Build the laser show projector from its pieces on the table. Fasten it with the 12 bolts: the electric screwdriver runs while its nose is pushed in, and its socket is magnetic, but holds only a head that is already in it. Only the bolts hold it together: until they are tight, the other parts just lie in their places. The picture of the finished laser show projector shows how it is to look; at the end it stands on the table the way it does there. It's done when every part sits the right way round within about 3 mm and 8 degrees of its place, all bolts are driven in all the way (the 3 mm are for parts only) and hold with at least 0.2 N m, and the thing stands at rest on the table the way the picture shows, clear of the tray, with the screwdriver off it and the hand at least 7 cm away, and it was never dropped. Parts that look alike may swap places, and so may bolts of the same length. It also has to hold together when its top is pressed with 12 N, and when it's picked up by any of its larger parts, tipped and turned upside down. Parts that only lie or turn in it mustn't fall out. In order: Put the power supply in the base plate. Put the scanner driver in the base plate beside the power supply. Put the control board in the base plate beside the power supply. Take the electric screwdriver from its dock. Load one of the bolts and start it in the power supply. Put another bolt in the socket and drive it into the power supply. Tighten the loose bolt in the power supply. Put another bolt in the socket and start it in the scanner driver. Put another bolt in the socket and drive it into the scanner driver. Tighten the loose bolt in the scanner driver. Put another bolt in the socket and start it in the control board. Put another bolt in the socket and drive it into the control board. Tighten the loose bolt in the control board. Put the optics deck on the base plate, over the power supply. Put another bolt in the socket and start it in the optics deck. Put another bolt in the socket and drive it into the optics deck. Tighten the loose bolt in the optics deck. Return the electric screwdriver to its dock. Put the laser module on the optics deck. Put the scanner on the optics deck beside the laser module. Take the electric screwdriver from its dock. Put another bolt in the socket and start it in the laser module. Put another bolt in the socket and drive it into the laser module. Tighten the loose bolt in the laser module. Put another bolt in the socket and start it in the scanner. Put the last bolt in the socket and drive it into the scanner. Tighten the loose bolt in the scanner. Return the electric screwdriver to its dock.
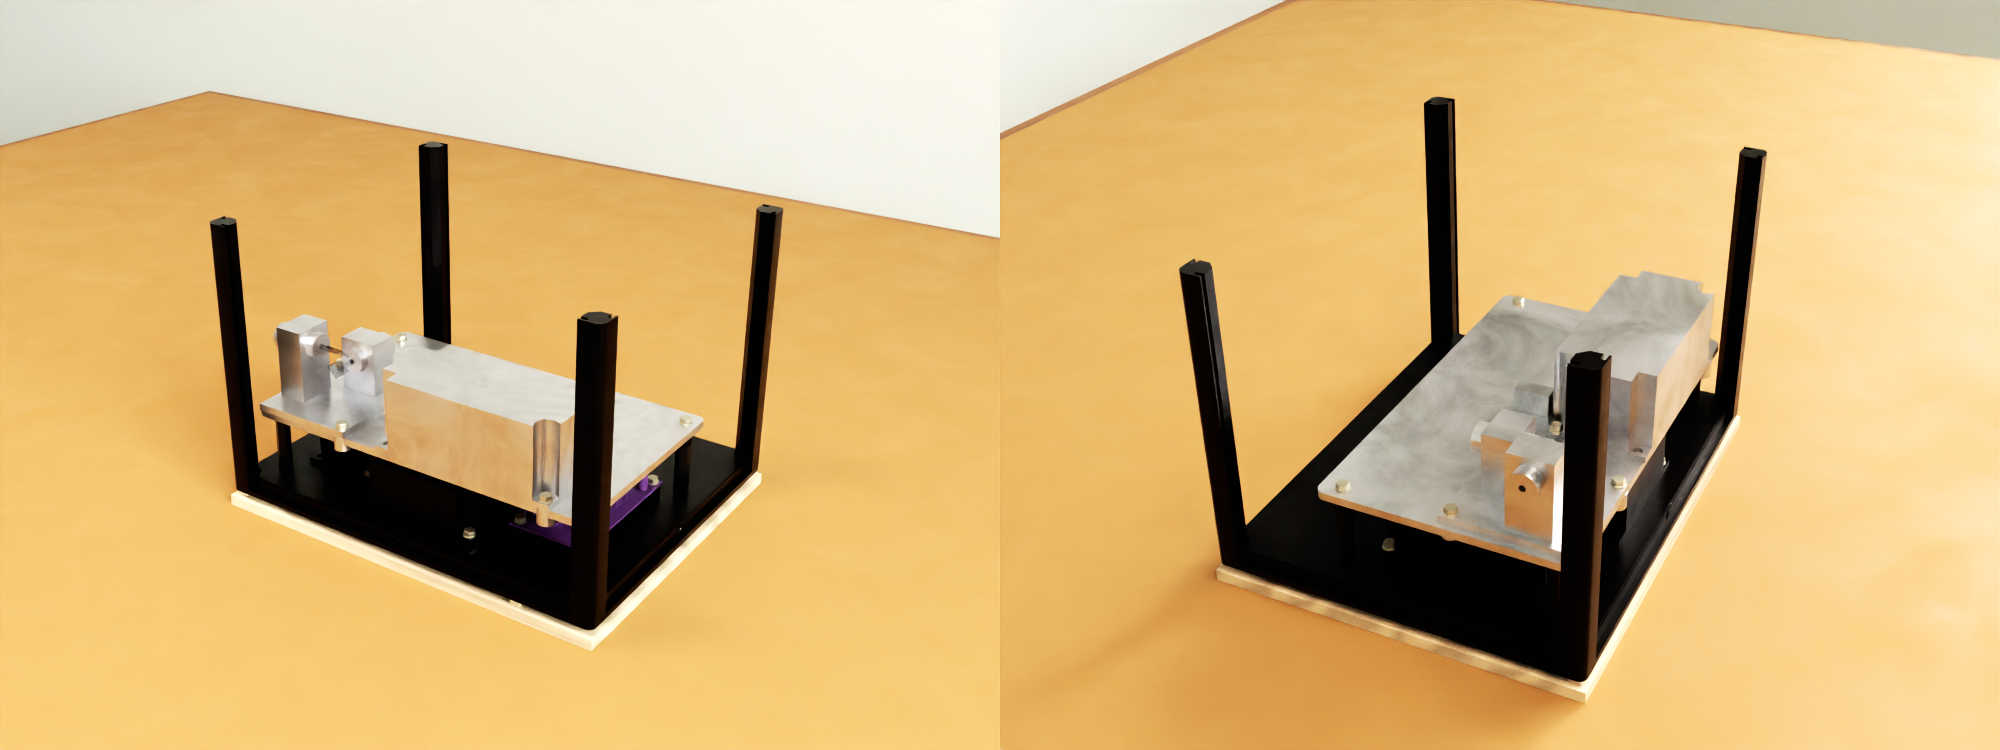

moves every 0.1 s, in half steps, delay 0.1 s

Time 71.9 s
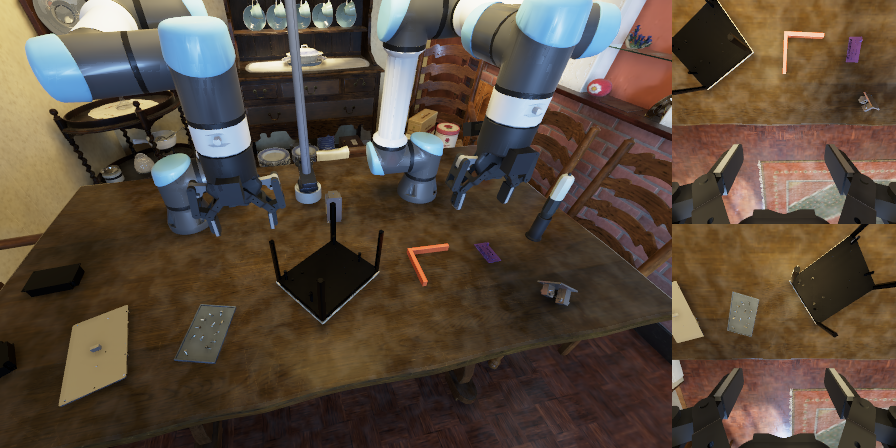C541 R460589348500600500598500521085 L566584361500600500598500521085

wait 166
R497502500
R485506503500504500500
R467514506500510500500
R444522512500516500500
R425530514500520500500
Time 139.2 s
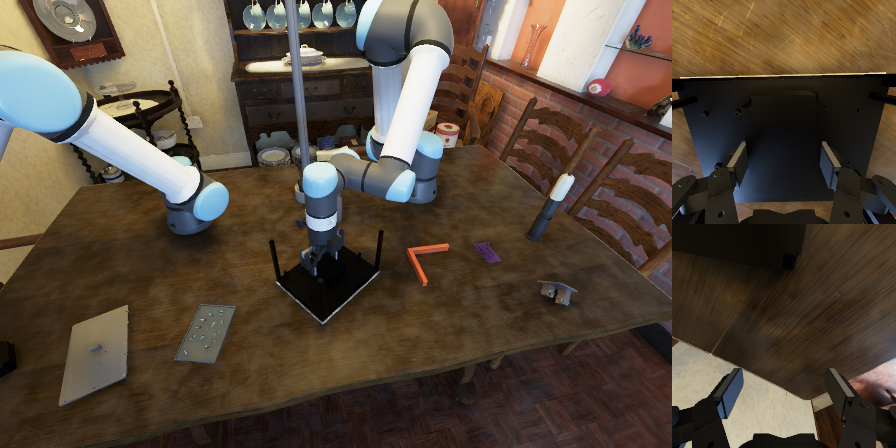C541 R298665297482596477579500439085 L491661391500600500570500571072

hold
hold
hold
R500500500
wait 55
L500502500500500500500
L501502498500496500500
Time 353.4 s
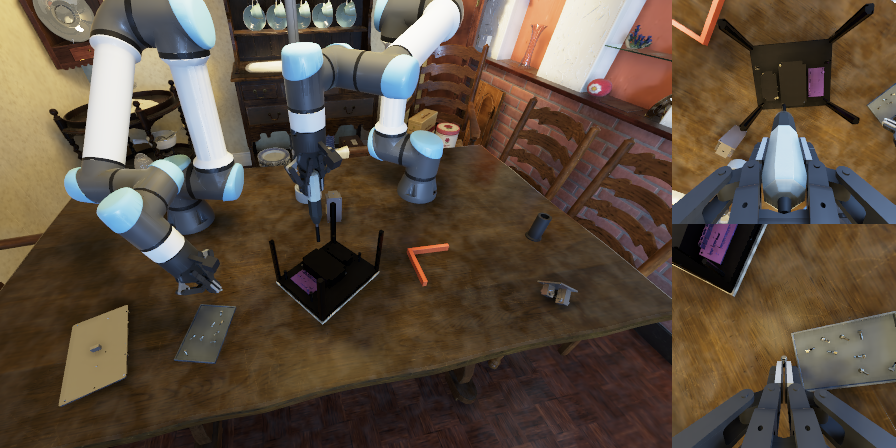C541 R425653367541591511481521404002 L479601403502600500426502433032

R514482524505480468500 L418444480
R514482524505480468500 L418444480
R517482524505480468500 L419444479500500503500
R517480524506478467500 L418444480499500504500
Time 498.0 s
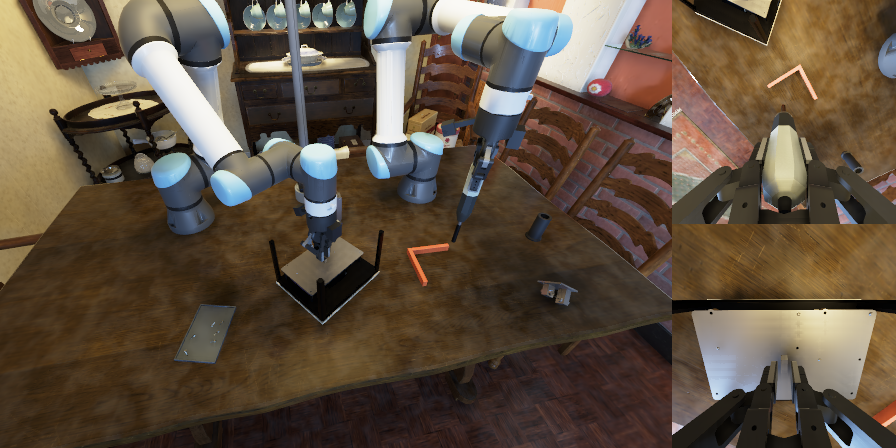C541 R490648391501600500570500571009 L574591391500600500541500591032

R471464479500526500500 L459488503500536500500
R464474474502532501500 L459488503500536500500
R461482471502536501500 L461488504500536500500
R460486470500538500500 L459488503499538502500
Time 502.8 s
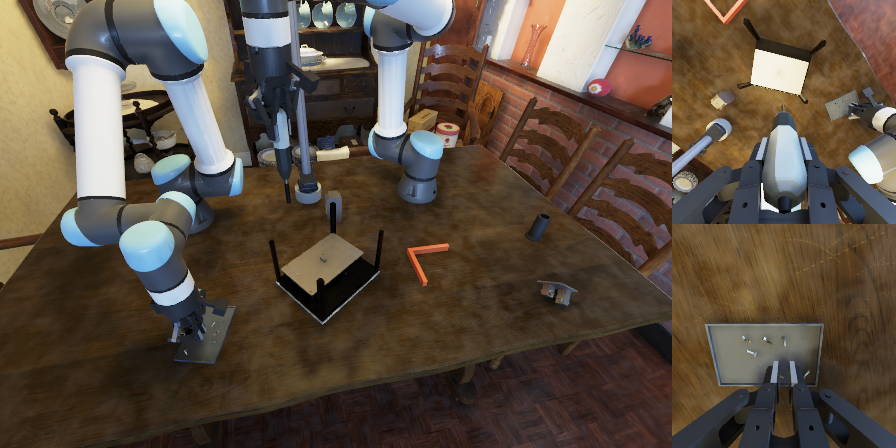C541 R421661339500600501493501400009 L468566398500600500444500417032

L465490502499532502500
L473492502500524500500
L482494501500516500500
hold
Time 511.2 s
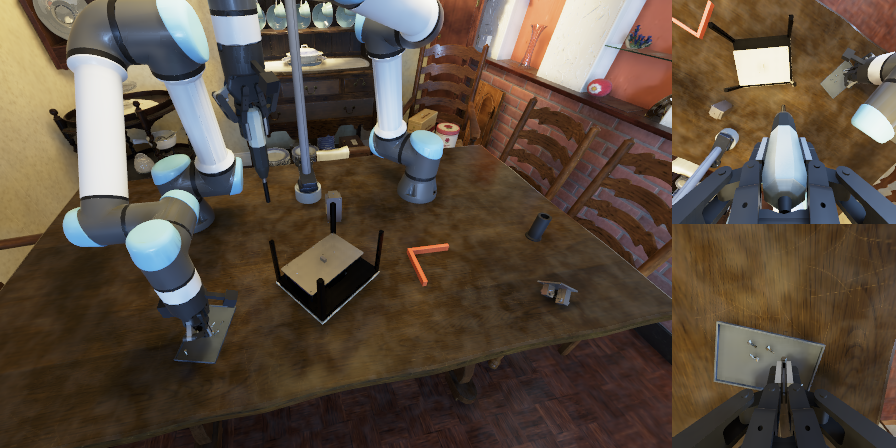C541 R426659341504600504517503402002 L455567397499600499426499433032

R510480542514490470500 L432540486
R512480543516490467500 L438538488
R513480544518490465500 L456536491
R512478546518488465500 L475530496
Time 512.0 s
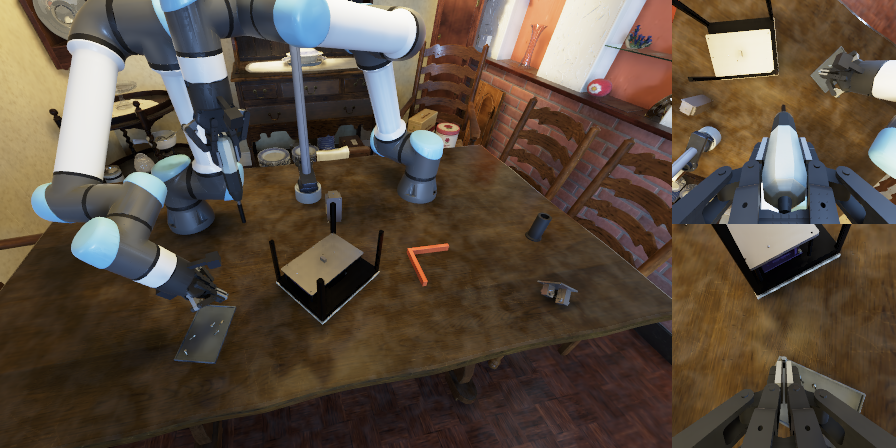C541 R431650359546584528536511407002 L441579394499600500426499433032

R511478544519490467500
R511478544518488465500
R511476544516488467500 L500498500
R511476544516488467500
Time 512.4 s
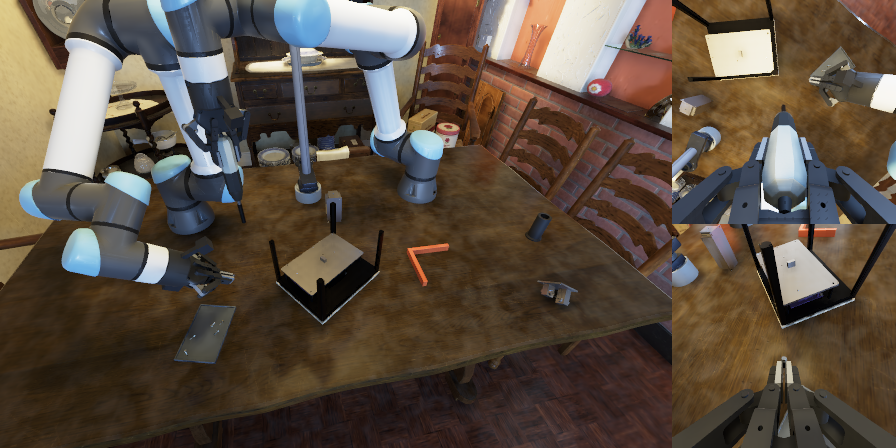C541 R434645369562567541546511412002 L441579394499600499426499433032

R511478544518488465500
R511478544519488467500
R512478543519488467500
R510478542516486467500
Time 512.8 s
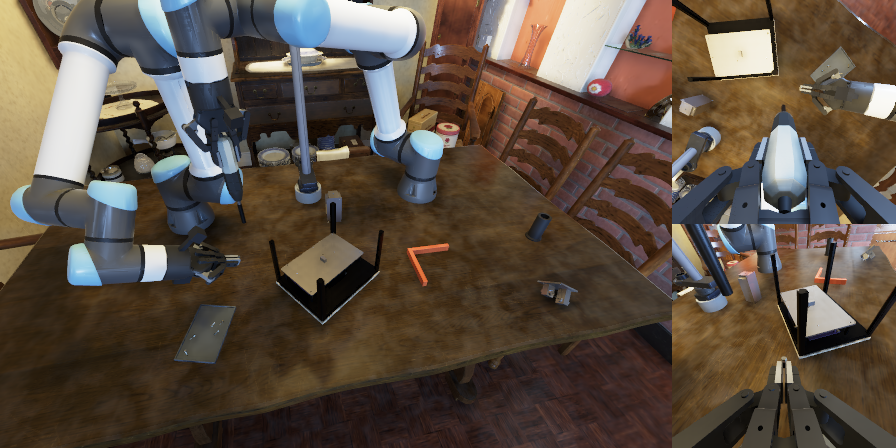C541 R436640379572545553555509417002 L441579394499600499426499433032

R511476544518488465500
R509476546518488465500
R509478543516488467500
R507480539515488471500
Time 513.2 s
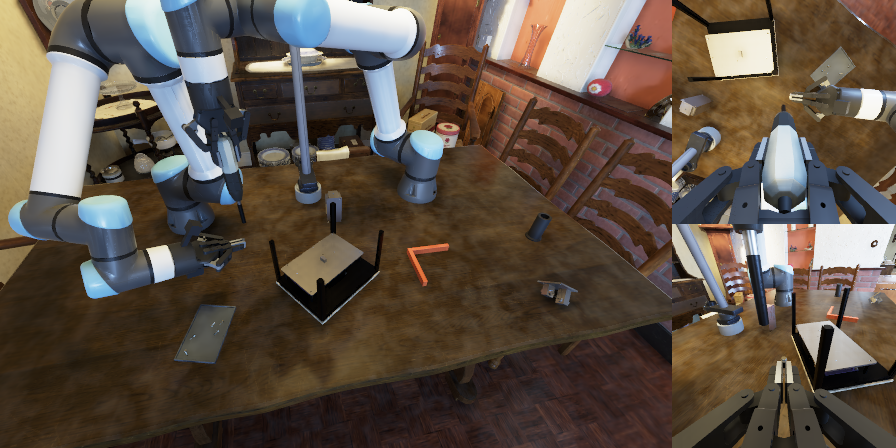C541 R438635388575521563563504423002 L441579394499600499426499433032

R505484529512492479500
R502490520508494483500
R502494510
hold
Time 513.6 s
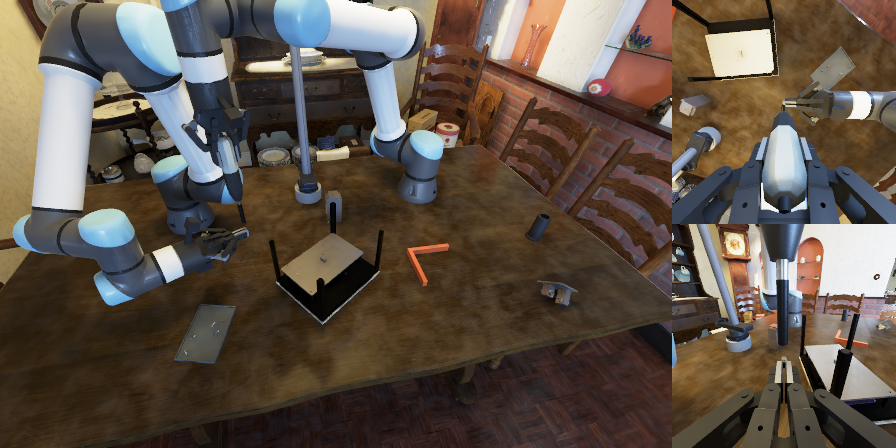C541 R439632393574508567567500426002 L441579394499600499426499433032

hold
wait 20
L500498500
L500502500
L502504501
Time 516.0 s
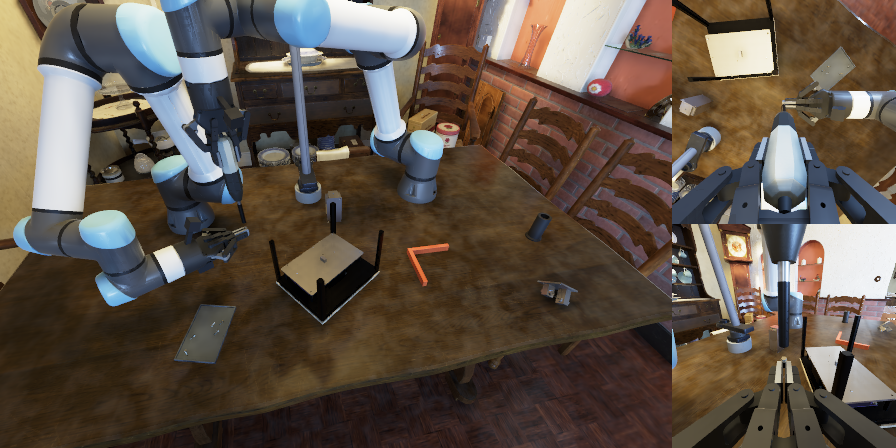C541 R439632393574508567567500426002 L441580394499600499426499433032

L502506501
L500506500
L500506500
L500504500
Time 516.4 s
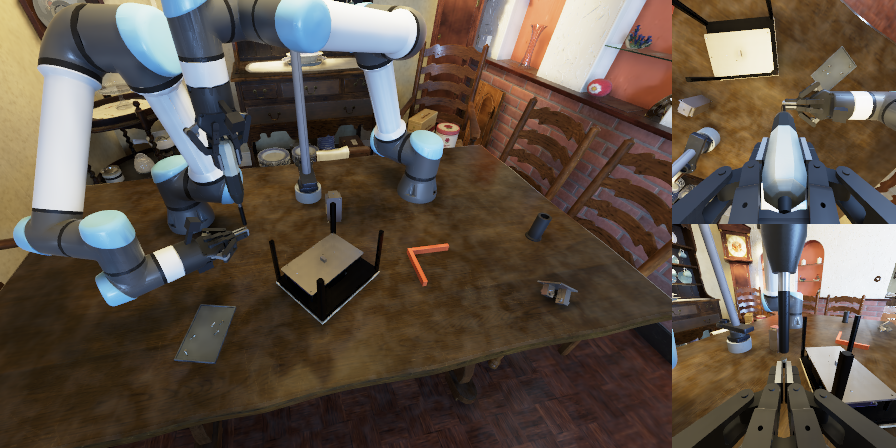C541 R439632393574508567567500426002 L441581394500600500426499433032

L500502500
L500502500
L500502500
L500504500
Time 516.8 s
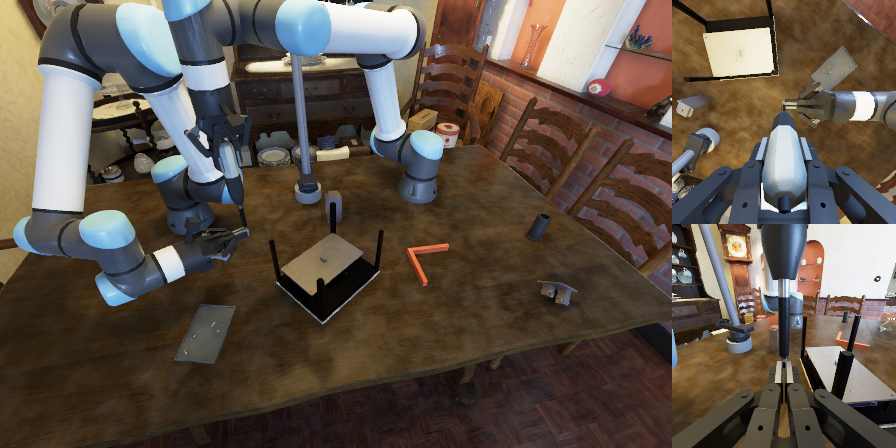C541 R439632393574508567567500426002 L441582394499600499426499433032

L500506500
L500508500
R500498500 L500510500
L500512500
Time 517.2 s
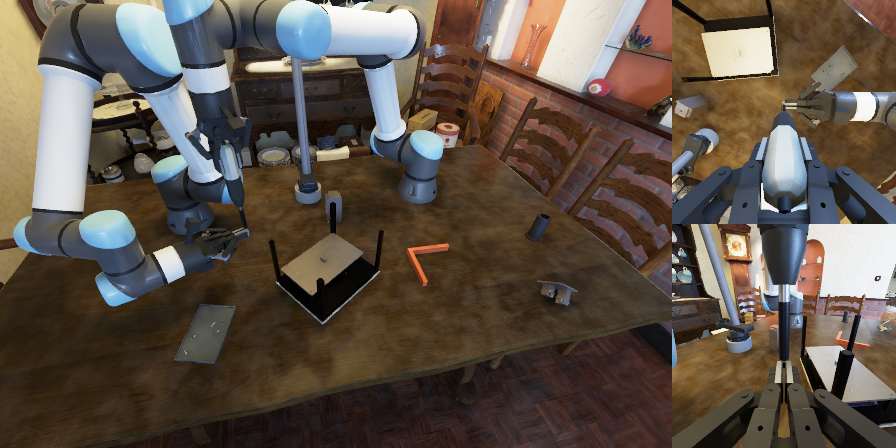C541 R439632393574508567567500426002 L441584394499600499426499433032

hold
L500504500
L500498500
L500496500
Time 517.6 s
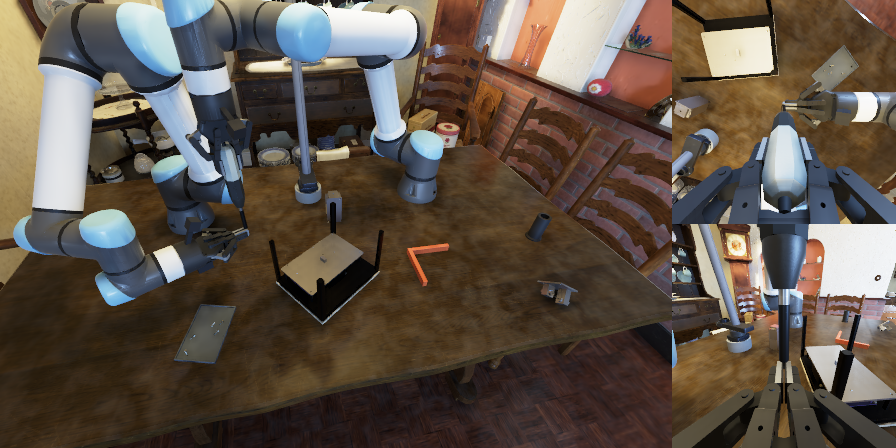C541 R439632393574508567567500426002 L441584394499600499426499433032

R500498500501500498500
hold
hold
hold
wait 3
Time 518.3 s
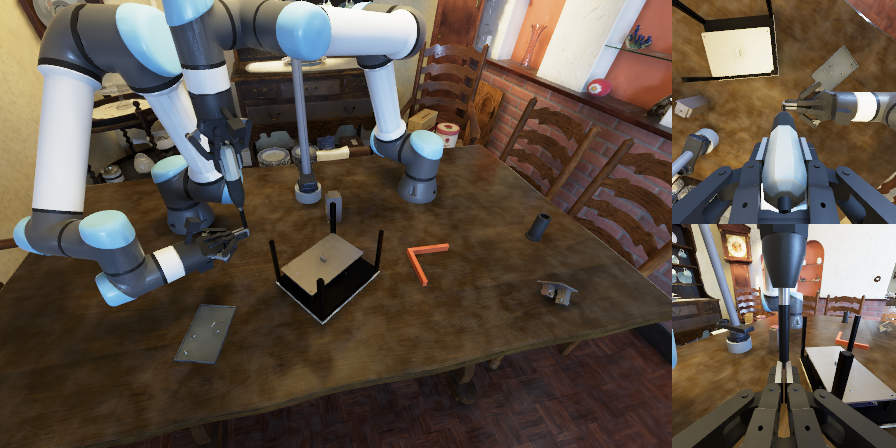C541 R439632393574508567567500426002 L441584394499600500426499433032

hold
hold
hold
hold
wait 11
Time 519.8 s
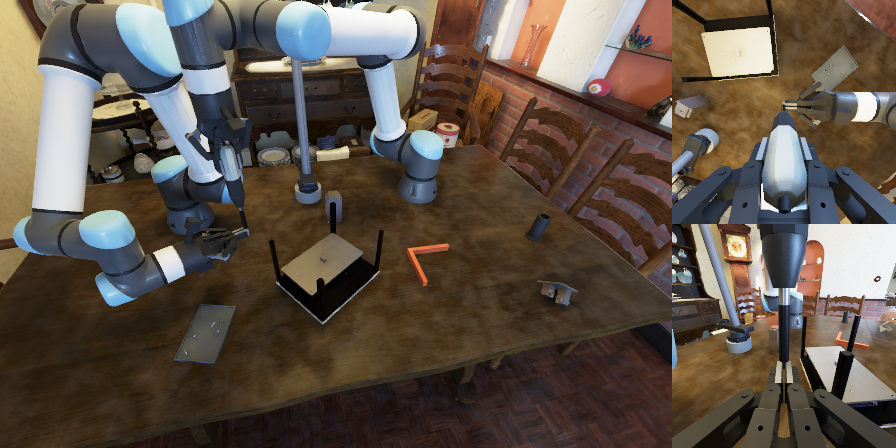C541 R439632393574508567567500426002 L441584394499600500426499433032

hold
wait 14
R500500500500500500514
R500500500500500500507
hold
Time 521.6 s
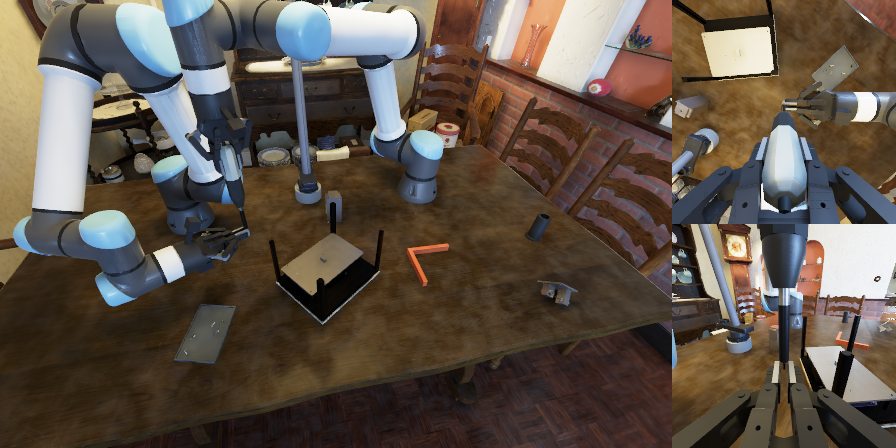C541 R439632393574508567567500426019 L441584394500600500426499433032

hold
R498500499
R491502492 L500488500
R481502485 L504480501
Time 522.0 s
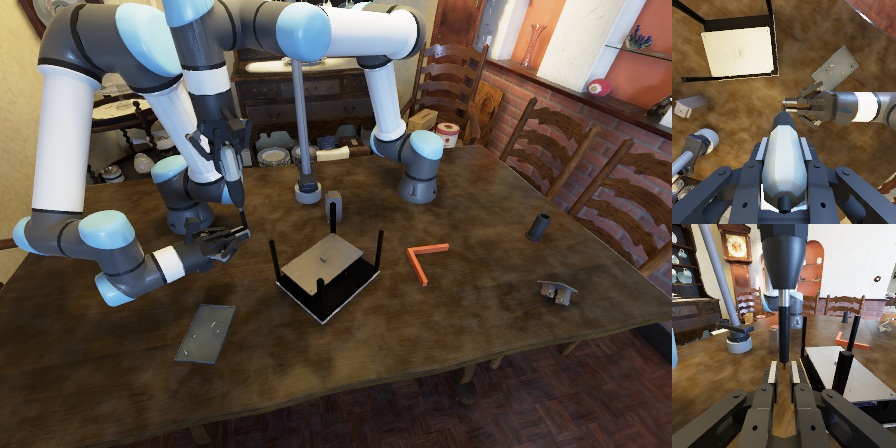C541 R439632392574508567567500426013 L441583394499600499426499433032

R473506470496500505500 L519478502
R467510458492500509497 L539482503
R471516456486498514500 L565498506
R481520457481498521500 L586516508
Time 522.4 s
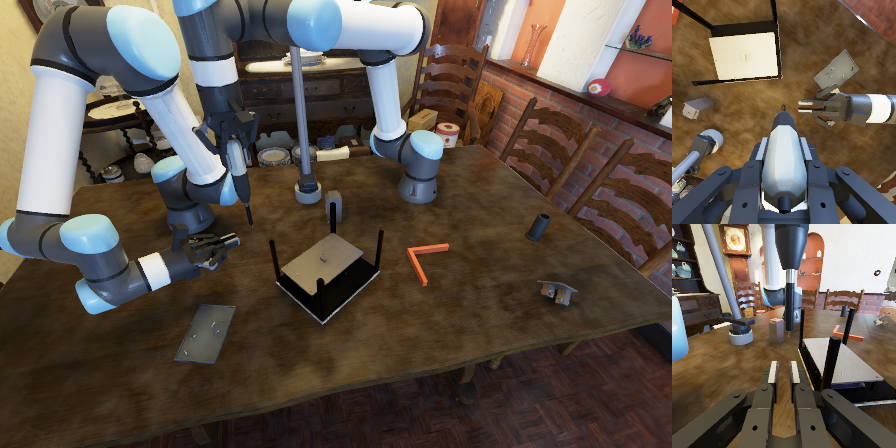C541 R432634384573516566567500426013 L449581395499600500426499433032

R488522457476500527506 L599526508
R493524458473500527500 L603528509
R494524459472500529500 L603528509
R493526461472500529500 L601528509
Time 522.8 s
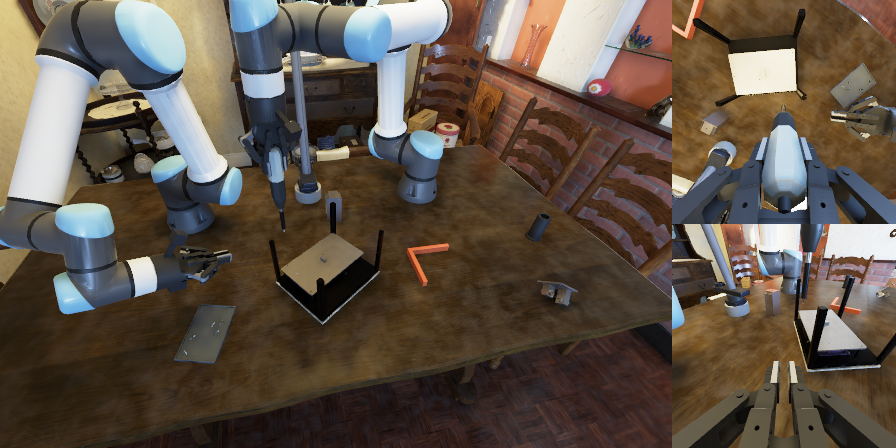C541 R430640375567541562568500427009 L471588396499600499426499433032

R493524461472500529500 L599526511
R494524459472500529500 L602528510
R494524459472500529500 L602528510
R491524460472500529500 L601528509
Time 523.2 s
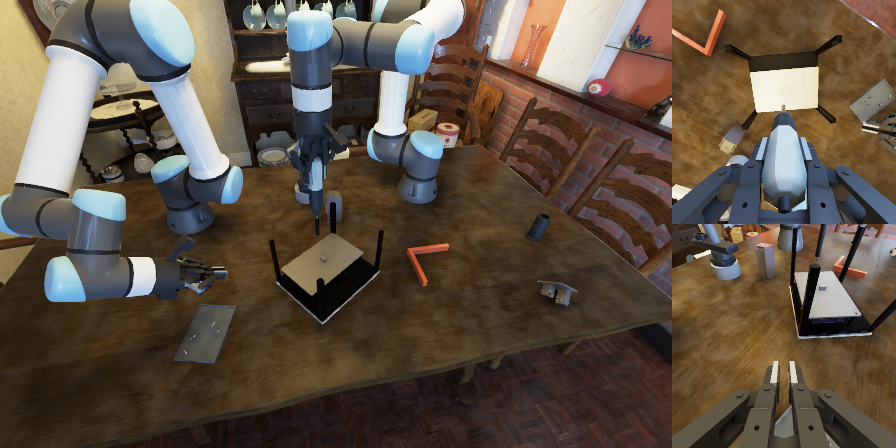C541 R428645366556565552568500427009 L493595399499600499426499433032

R493524458472500529500 L598528509
R494524459472500529500 L592530507
R494524459471500530500 L573530505
R493524461471500530500 L550526504
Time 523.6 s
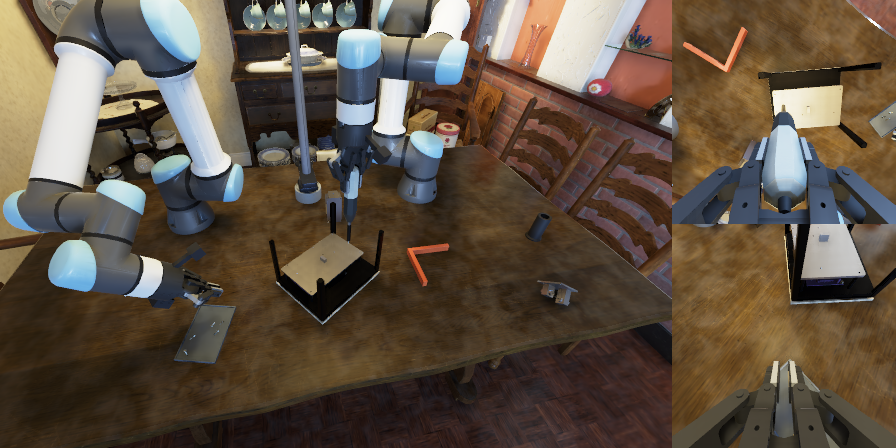C541 R427650357540584538569500427009 L512602400498600499426498433032

R494524459472500529500 L526520503
R493522458472500529500 L510512500
R493522458472498529500 L502506501
R493524461472498529500
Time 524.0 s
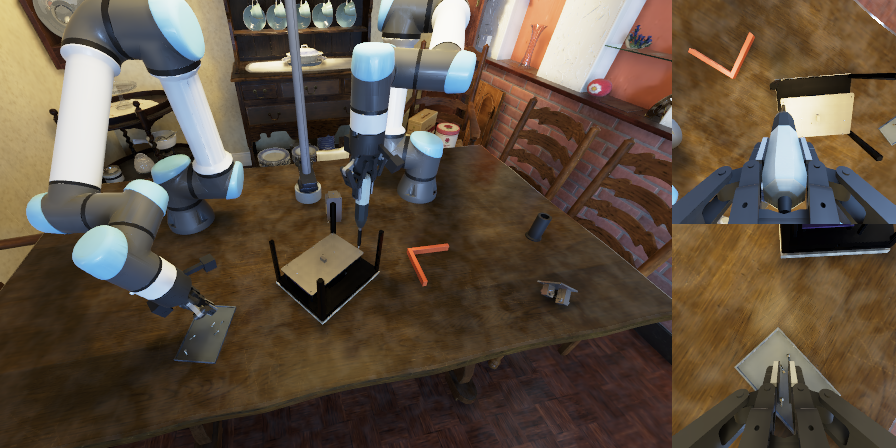C541 R425655348521596520569500428009 L516605401499600499426499433032

R493524461473500530500
R493522464474500526500
R494516472479500519500
R497512482486500514500
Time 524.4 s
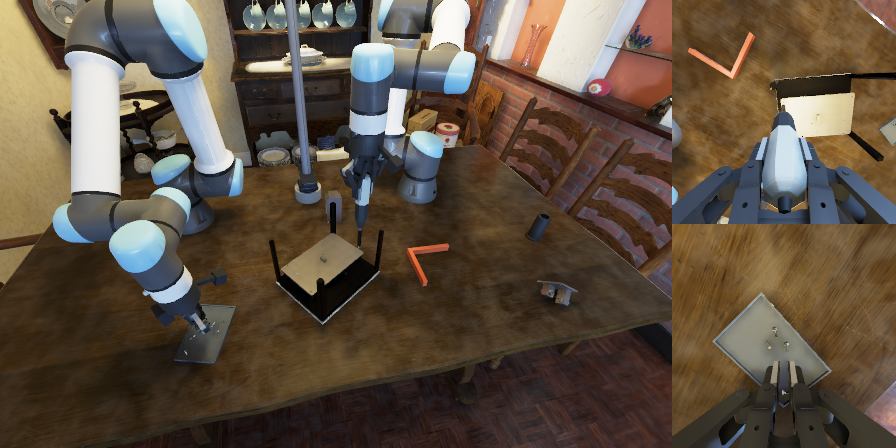C541 R423660341503600504569500428009 L516605401499600499426499433032

hold
R501502498
hold
hold
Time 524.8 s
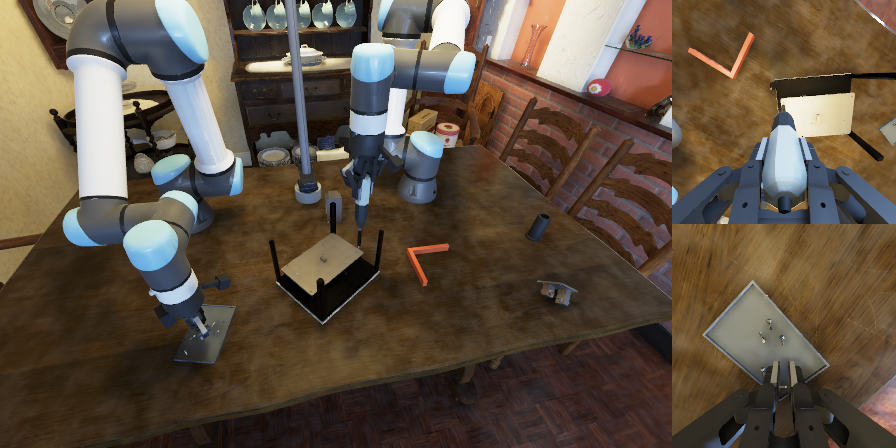C541 R423660340500600501569501428009 L516605401499600499426499433032

hold
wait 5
R500500500499500502500
hold
hold
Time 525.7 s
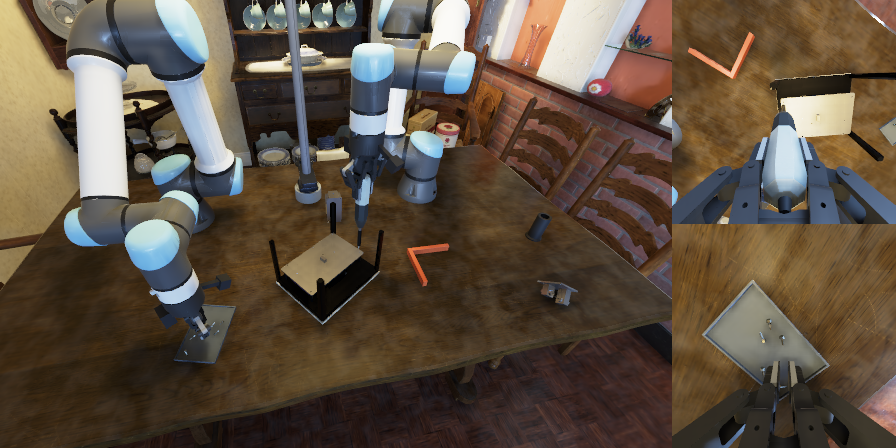C541 R423660340499600500570501428009 L516605401499600499426499433032

hold
hold
hold
hold
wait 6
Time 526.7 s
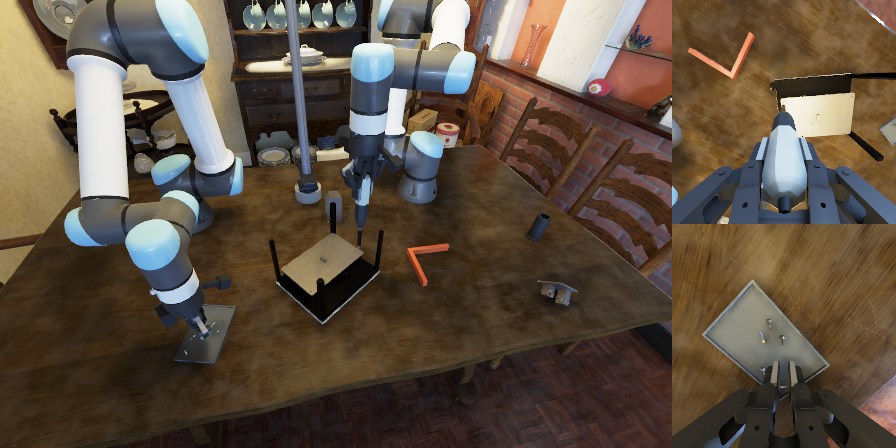C541 R423660340500600500569501428009 L516605401499600499426499433032

hold
hold
hold
hold
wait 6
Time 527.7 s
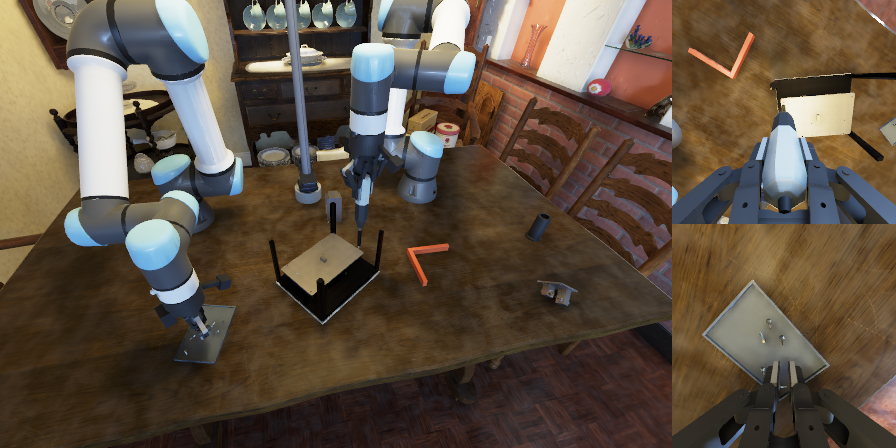C541 R423660340500600500569501428009 L516605401499600499426499433032

hold
hold
hold
hold
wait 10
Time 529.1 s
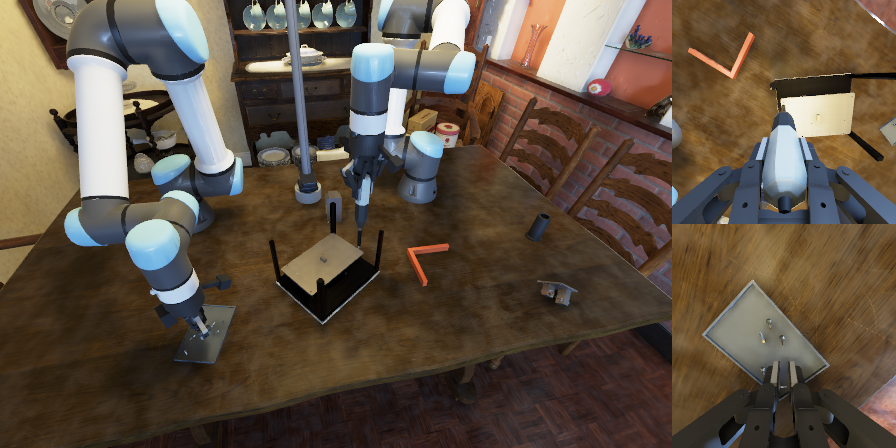C541 R423660340500600500569501428009 L516605401499600499426499433032

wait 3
R502502501500498500500 L501498498
R503508505500494500500 L501502498
R507516511499490502500 L503504497
R510522513497488503500 L504506495
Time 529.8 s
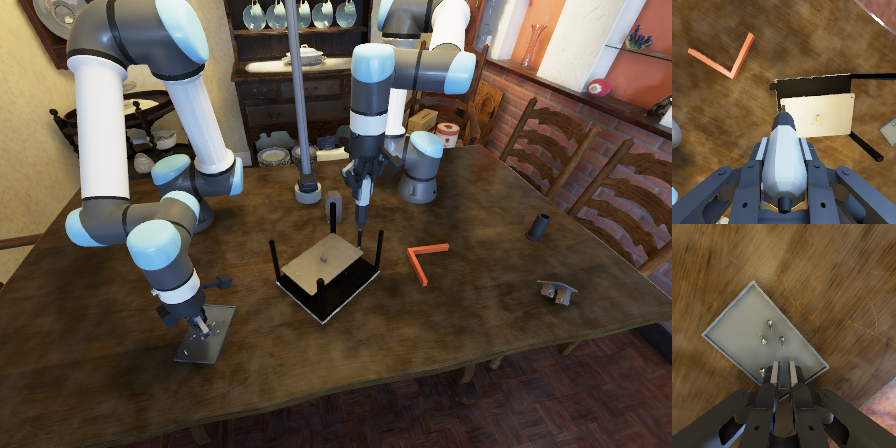C541 R424662340499600500572501430009 L516606400499600499426499433032

R511524512496486502500 L504508495
R509520508 L503506497
R503514503 L501504498
R500510500 L502504501
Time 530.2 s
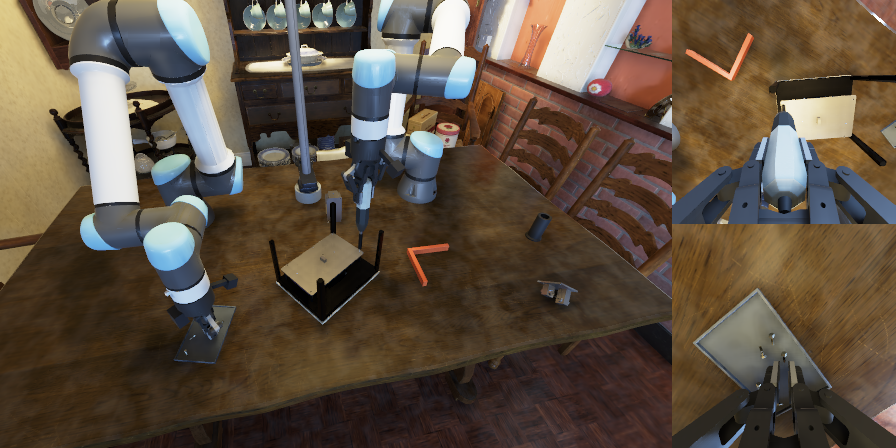C541 R426666342498600498577500436009 L516608399499600499426499433032

R497508500 L502506501
R500504500 L500504500
R500504500
L500498500
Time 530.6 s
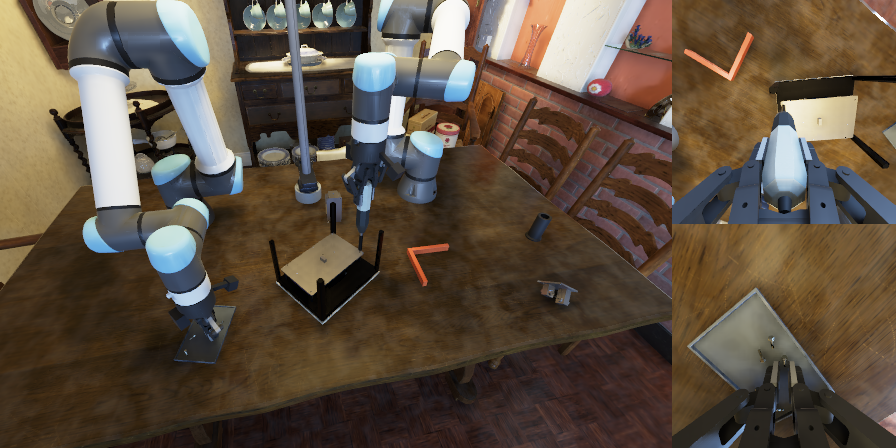C541 R425668342498600498577500436009 L517609400499600499426499433032

L500498500
hold
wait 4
R500500500500500500495 L500498500
L500500500
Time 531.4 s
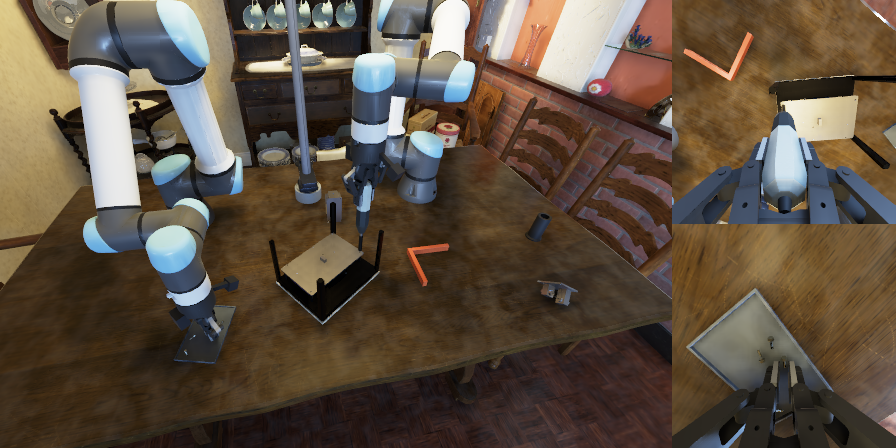C541 R425668342499600498577500436002 L517609400499600499426499433032

R500500500500500500494 L500502500
L500504500
L500506500
L500506500
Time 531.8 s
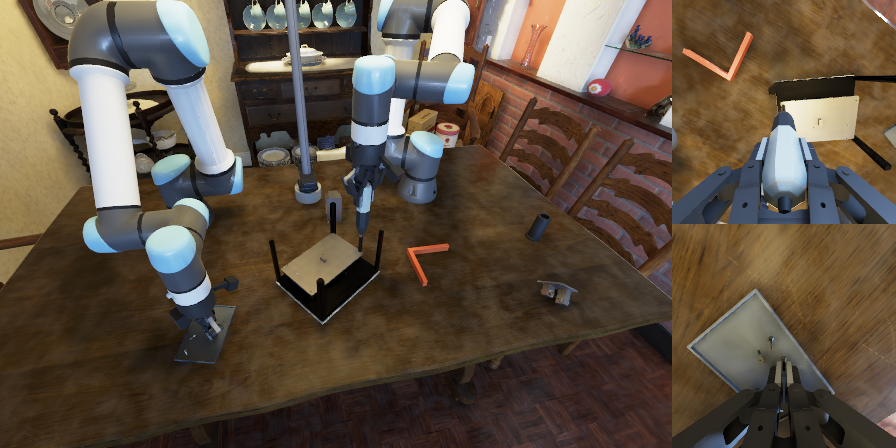C541 R425668342499600498577500436002 L516610400499600499426499433032

L500508500
hold
hold
hold
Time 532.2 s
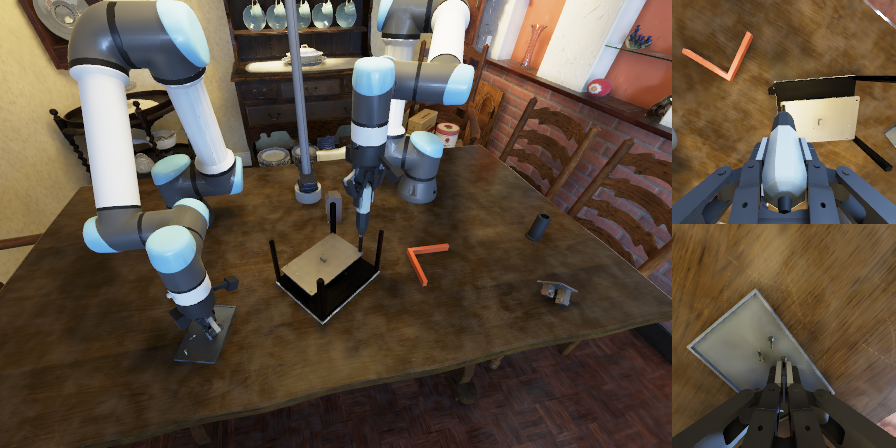C541 R425668342499600498577500436002 L516611400499600500426499433032

R500496500
R500488500 L500506500
R500478500
R500468500
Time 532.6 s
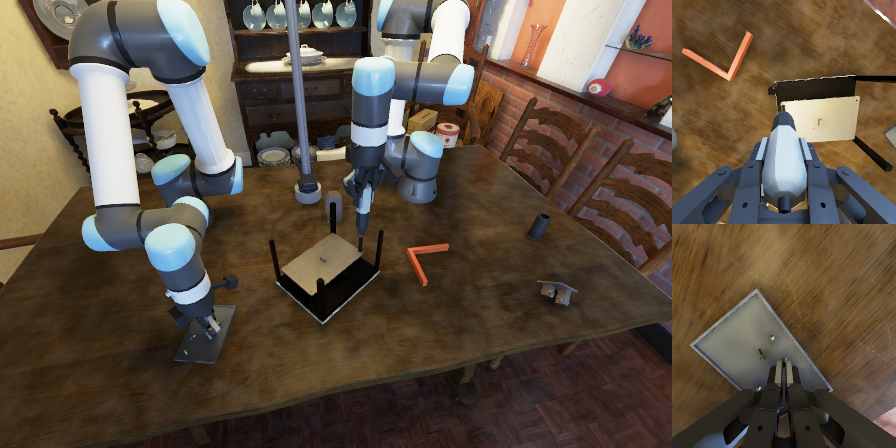C541 R425664342499600498577500436002 L516611399499600500426499433032

R500464500
R500476500
hold
hold
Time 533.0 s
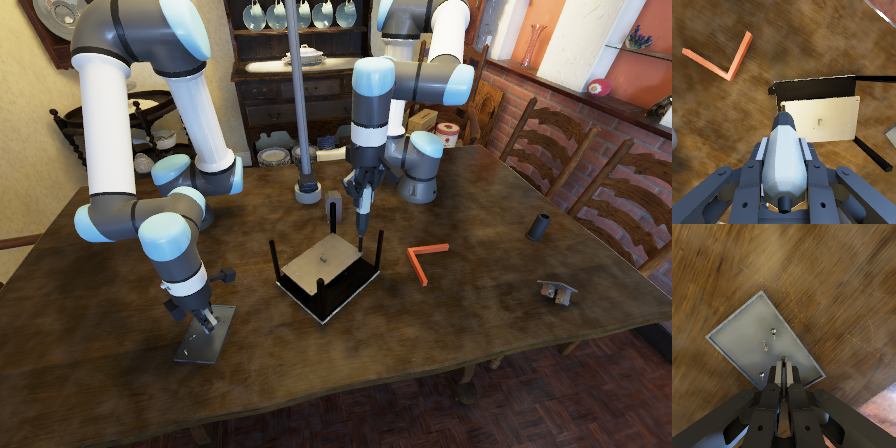C541 R425660342499600498577500436002 L516611399499600500426499433032

hold
hold
hold
hold
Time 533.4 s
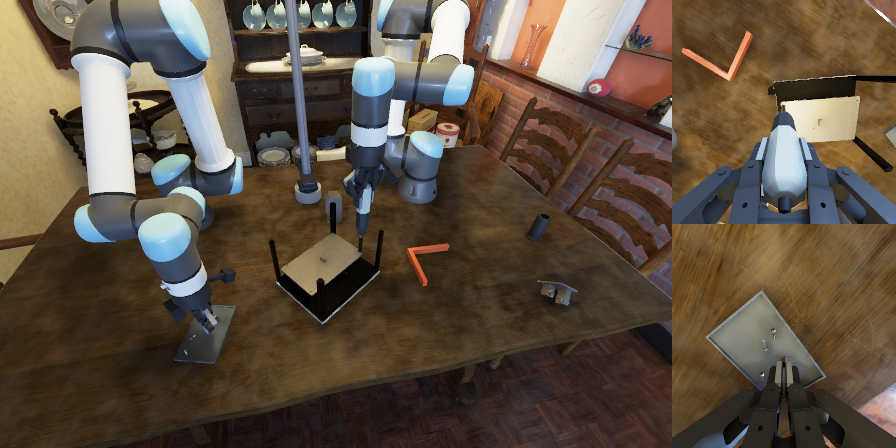C541 R425660342499600498577500436002 L516611399499600500426499433032

hold
hold
hold
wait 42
R502498504503500500500
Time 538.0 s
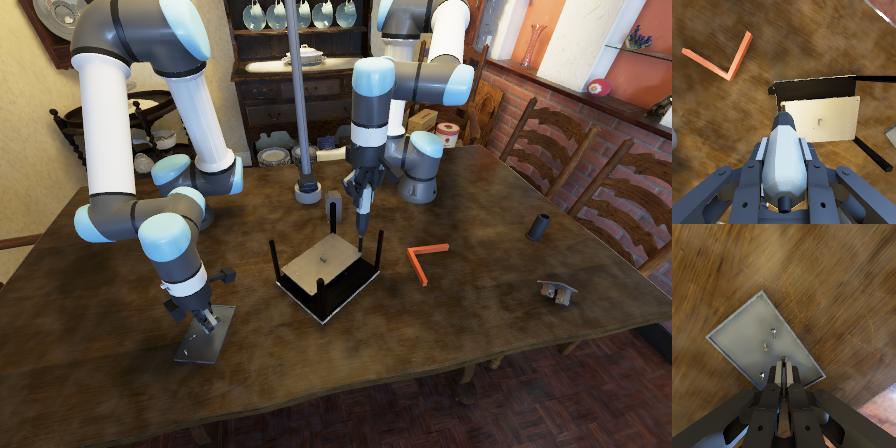C541 R425660342499600498577500436002 L516611399499600500426499433032

R504494511507500495500 L502500501
R505490519513500487500 L499490502
R507486529518502481500 L496480502
R510482536523502478500 L482466501
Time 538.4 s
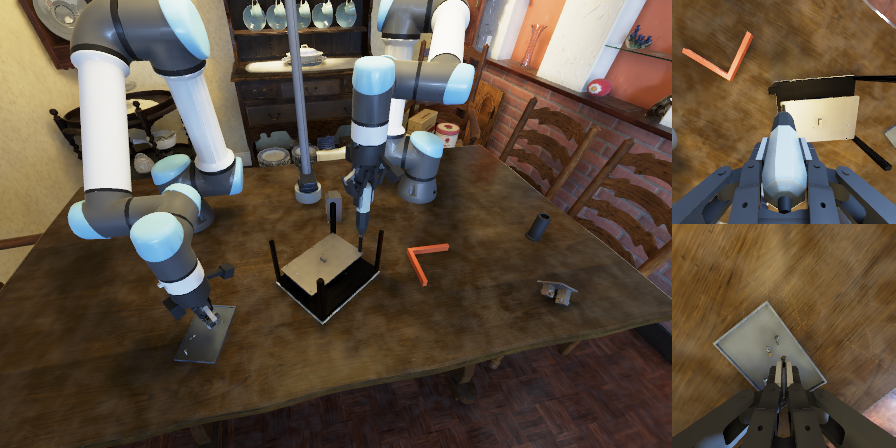C541 R427658346506600507576499435002 L516609400500600499426499433032

R510480539526502477500 L464458497
R511480540527502476500 L443458495
R512478543528504474500 L424458493
R512478543528504474500 L411458493
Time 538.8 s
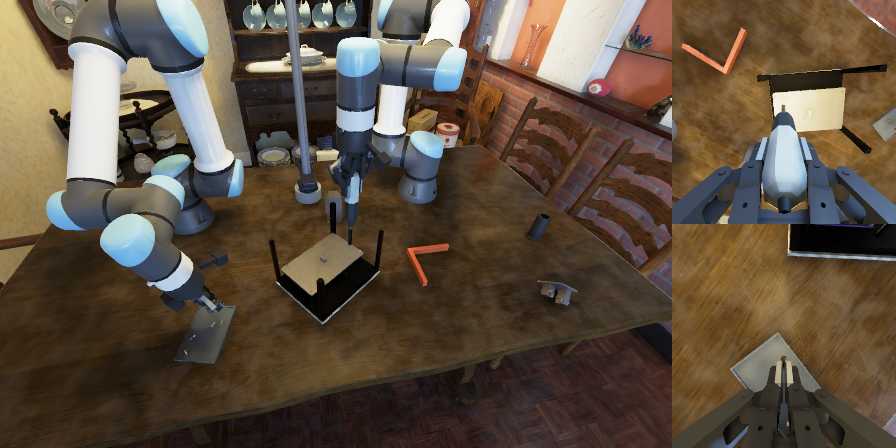C541 R429654355524594524575498433002 L505601399500600499426499433032

R512478543528502474500 L407460492
R511478540527502476500 L408462493
R513478541528502474500 L407460494
R512478543528502474500 L410460494
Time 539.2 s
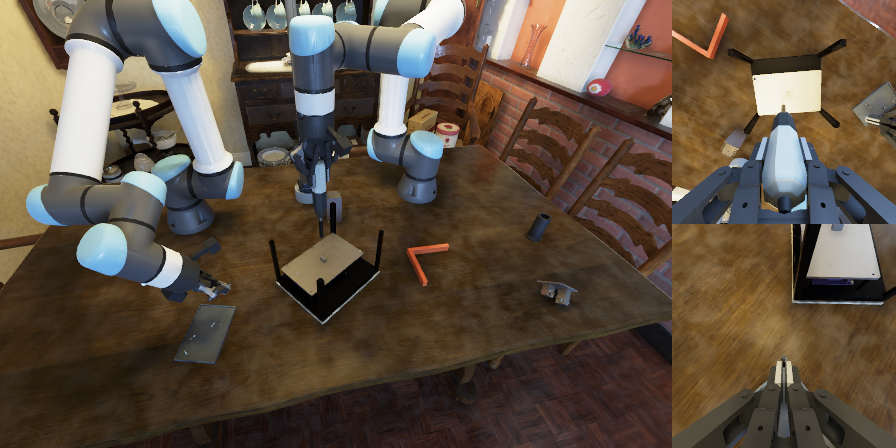C541 R432649364541582541573498432002 L484592397500600499426500433032

R510478542528502474500 L408460493
R510478542527502473500 L408460493
R510476542528502474500 L407460494
R510476542528502474500 L407460494
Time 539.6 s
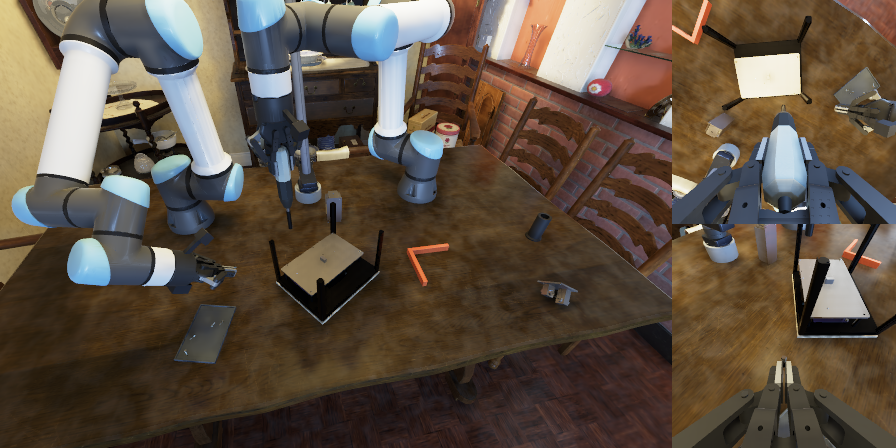C541 R434644373555564554571498430002 L464584396500600499426500433032

R510478542528502474500 L408462493
R510478542528502474500 L415466491
R511476540528502474500 L425474491
R510476539528502474500 L444488493
